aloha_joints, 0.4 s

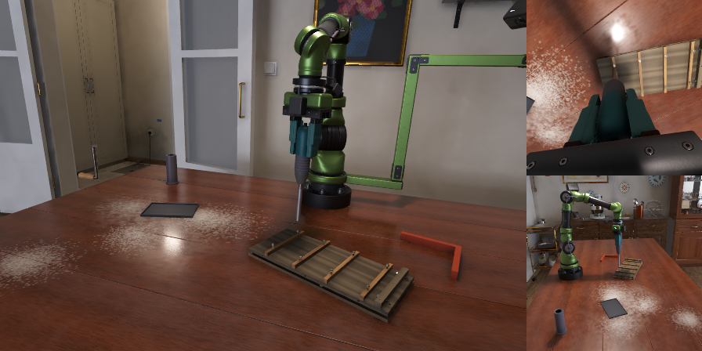R joints -22 1 -25 108 -24 83 -4, 337 -16 233, 2 -1 -100, 38 93 -1, 34. Camera 1030 119 371, -91 -30 -27, -32 95 3
[-0.388, 0.017, -0.436, 1.887, -0.416, 1.452, -0.075, 0.36]

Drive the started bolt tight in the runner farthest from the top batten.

[-0.387, 0.020, -0.435, 1.904, -0.405, 1.427, -0.066, 0.25]
